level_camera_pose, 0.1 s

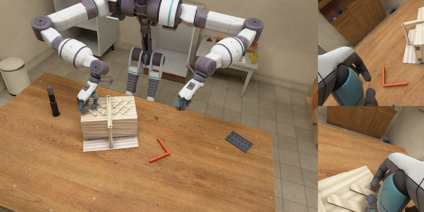R -315 982 1054, 7 100 -6, -72 0 -69, 7, tips 24 38 134, 26 78 136, 8 54 90. L 206 877 1009, 0 100 1, 60 0 80, 8, tips 24 -38 133, 26 -79 136, 9 -54 93. Base. Camera 1150, 6 65 75, 100 -8 0
R421745514507600494428500431007t500500500i500500500m500500500 L552719502500600501560500580008t500500500i500500500m500500500 B500500500

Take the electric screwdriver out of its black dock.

R421745514507600494428500431008t500500499i499501499m500500502 Lt500500499
